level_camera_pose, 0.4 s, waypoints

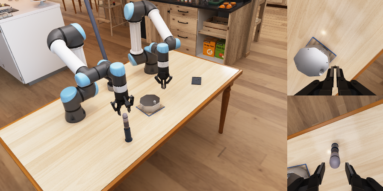R -179 855 1072, 0 100 0, -90 0 -44, 50. L 72 927 1420, -2 99 -14, 99 -1 -17, 6. Camera 1093, -4 58 82, 100 8 0
R455714518500600500410500456050 L518732605498599486599499483006

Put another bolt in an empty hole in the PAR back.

L497740586502599512600499490000
